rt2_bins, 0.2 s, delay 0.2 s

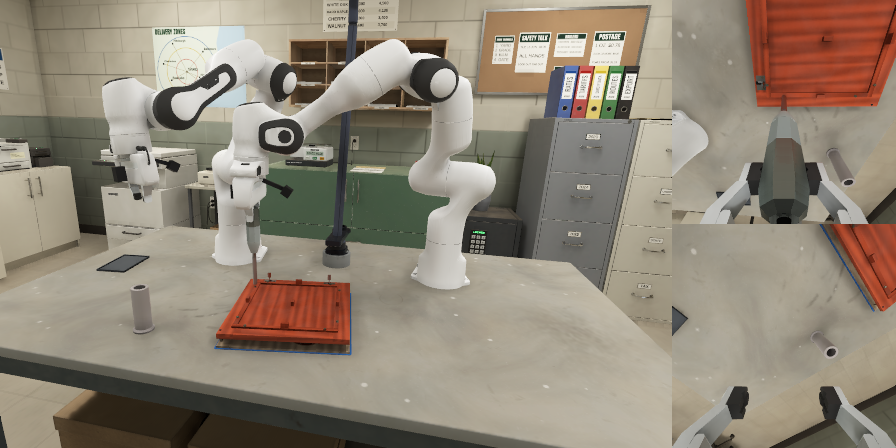R 433 -427 294, -1 10 -99, 56 83 8, 62. L 352 -160 248, 0 0 -100, 98 18 1, 34. Camera 1290 262 494, -95 -20 -25, -21 98 3

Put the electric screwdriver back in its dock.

0 131 148 129 151 118 169 57 147 148 147 126 128 128 255
